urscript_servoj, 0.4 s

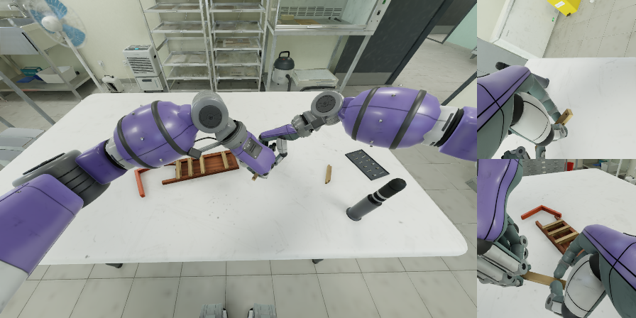R joints 109 47 -99 92 128 -51 -19, 466 -76 924, -48 26 -84, 55 83 -5, 0, tips 18 34 107, 19 55 108, 6 45 63, -10 42 57. L joints 85 27 -64 109 84 -72 -57, 423 -53 938, 30 -15 -94, 53 85 3, 0, tips 15 -37 124, 16 -58 125, 7 -45 64, -10 -42 57. Torso joints 429. Base. Head 0 50. Camera 164 0 1307, 64 0 -77, 0 -100 0
servoj([1.8956, 0.8209, -1.7232, 1.5984, 2.2303, -0.8883, -0.3370]) # right
rq_move(254) # right
set_thumb([0.018, 0.034, 0.107]) # right
set_index([0.019, 0.055, 0.108]) # right
set_middle([0.006, 0.045, 0.063]) # right
set_ring([-0.010, 0.042, 0.057]) # right
servoj([1.4885, 0.4765, -1.1221, 1.9022, 1.4580, -1.2522, -0.9997]) # left
rq_move(255) # left
set_thumb([0.015, -0.037, 0.124]) # left
set_index([0.016, -0.058, 0.125]) # left
set_middle([0.007, -0.045, 0.064]) # left
set_ring([-0.010, -0.042, 0.057]) # left
set_torso([0.429])
set_base([0.000, 0.000, 0.0000])
set_head([0.0000, 0.8732])

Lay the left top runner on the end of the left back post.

rq_move(232) # right
set_thumb([0.018, 0.027, 0.107]) # right
set_index([0.018, 0.063, 0.108]) # right
set_middle([0.006, 0.045, 0.066]) # right
set_ring([-0.010, 0.042, 0.060]) # right
set_thumb([0.016, -0.046, 0.122]) # left
set_index([0.017, -0.050, 0.123]) # left
set_middle([0.007, -0.044, 0.064]) # left
